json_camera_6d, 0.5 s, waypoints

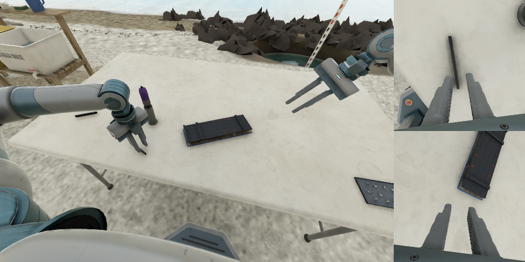R 368 -97 578, -49 47 73, -44 -86 26, 30. L -232 63 627, 0 64 77, 60 -61 51, 26. Base. Head 14 50. Camera 1320, 0 -64 -77
{"right": {"position": [0.368, -0.097, 0.578], "rotation": [-0.755, 0.194, -0.626, -0.437, -0.861, 0.260], "gripper": 0.030}, "left": {"position": [-0.232, 0.063, 0.627], "rotation": [-0.798, -0.466, 0.383, 0.603, -0.614, 0.509], "gripper": 0.026}, "base": [0.000, 0.000, 0.000], "head": [0.245, 0.873]}

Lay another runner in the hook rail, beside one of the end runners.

{"right": {"position": [0.368, -0.097, 0.578], "rotation": [-0.754, 0.193, -0.628, -0.437, -0.861, 0.260], "gripper": 0.030}, "left": {"position": [-0.232, 0.081, 0.643], "rotation": [-0.797, -0.464, 0.386, 0.604, -0.610, 0.514], "gripper": 0.026}, "base": [0.000, 0.000, 0.000], "head": [0.242, 0.874]}
